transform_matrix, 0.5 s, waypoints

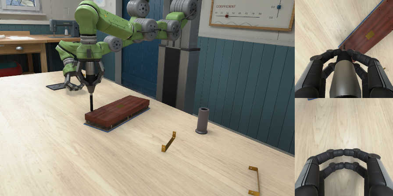R 572 -78 28, 0 59 -81, 100 0 0, 0, tips 18 -6 130, 18 6 130, -18 7 130, -18 -6 130. L 678 277 169, -1 0 -100, -87 49 1, 11, tips 18 15 144, 18 -13 144, -18 -13 144, -18 14 144. Base. Camera 1110 1116 423, -62 -71 -32, -76 64 5
right matrix: 0.000 1.000 0.001 0.572 0.809 0.000 0.588 -0.078 0.588 0.001 -0.809 0.028; gripper: 0.000; thumb: 0.018 -0.006 0.130; index: 0.018 0.006 0.130; middle: -0.018 0.007 0.130; ring: -0.018 -0.006 0.130
left matrix: -0.490 -0.872 -0.015 0.678 -0.872 0.490 0.000 0.277 0.007 0.013 -1.000 0.169; gripper: 0.011; thumb: 0.018 0.015 0.144; index: 0.018 -0.013 0.144; middle: -0.018 -0.013 0.144; ring: -0.018 0.014 0.144
base: 0.000 0.000 0.000

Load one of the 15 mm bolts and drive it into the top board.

right matrix: 0.000 1.000 0.001 0.573 0.809 0.000 0.588 -0.078 0.588 0.000 -0.809 0.028; thumb: 0.018 -0.005 0.129; index: 0.018 0.003 0.129; middle: -0.018 0.003 0.129; ring: -0.018 -0.004 0.128
left matrix: -0.490 -0.871 -0.019 0.676 -0.872 0.490 -0.001 0.277 0.010 0.016 -1.000 0.163; gripper: 0.000; thumb: 0.017 0.000 0.137; index: 0.022 0.009 0.133; middle: -0.014 0.011 0.131; ring: -0.014 -0.012 0.130
